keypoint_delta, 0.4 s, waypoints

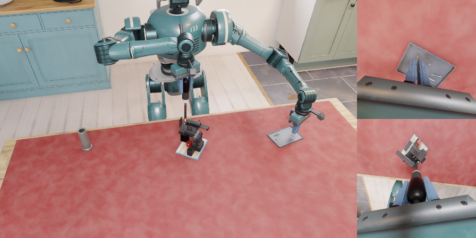R 20 718 970, 0 100 1, -87 0 -50, 34. L 552 988 985, 1 100 -1, -76 0 -65, 6. Base. Camera 1029, -1 68 74, 100 1 0

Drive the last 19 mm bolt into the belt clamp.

R500499500470499484530499518 L499501500496501496503501502
